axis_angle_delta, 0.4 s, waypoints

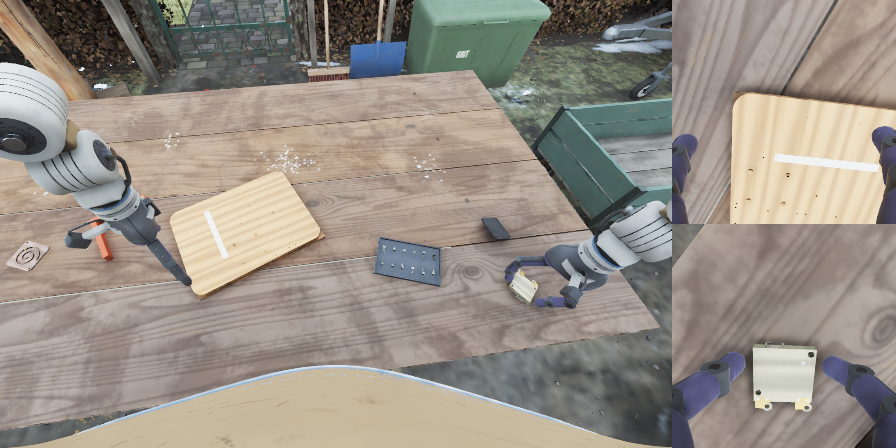R 298 -401 29, 0 21 -98, 70 70 15, 57, tips 0 -37 146, 0 37 146. L 341 320 116, -1 0 -100, 76 64 0, 126, tips 0 75 146, 0 -74 147. Base. Head 0 57. Camera 90 -1 604, 54 0 -84, 0 -100 0

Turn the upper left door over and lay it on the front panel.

right position: 0.0 0.3 -0.9; rotation: -0.21 -0.98 -0.04 0.1; gripper: 5.7; thumb: 0.0 0.1 0.0; index: 0.0 0.0 0.0
left position: 0.0 0.0 0.0
